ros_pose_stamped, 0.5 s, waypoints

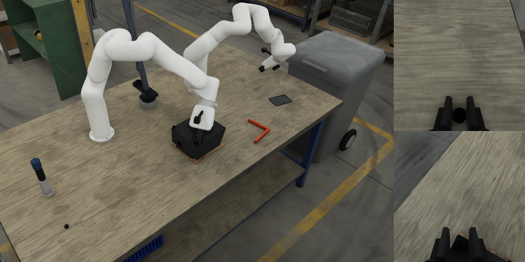R 523 -80 141, 32 -56 -76, -87 -50 0, 23. L 180 789 29, -65 1 -76, 2 100 0, 16. Camera 1377 -847 1172, -57 50 -65, 66 75 1
right_pose: {position: {x: 0.5225, y: -0.0795, z: 0.1413}, orientation: {x: 0.813, y: -0.470, z: 0.297, w: 0.171}}
right_gripper: {position: 0.0230}
left_pose: {position: {x: 0.1800, y: 0.7889, z: 0.0291}, orientation: {x: -0.007, y: -0.939, z: -0.005, w: 0.344}}
left_gripper: {position: 0.0163}

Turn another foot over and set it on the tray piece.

right_pose: {position: {x: 0.5088, y: -0.0587, z: 0.1774}, orientation: {x: 0.820, y: -0.519, z: 0.230, w: 0.071}}
right_gripper: {position: 0.0238}
left_pose: {position: {x: 0.1951, y: 0.7484, z: 0.0610}, orientation: {x: -0.029, y: -0.931, z: 0.033, w: 0.361}}
left_gripper: {position: 0.0106}
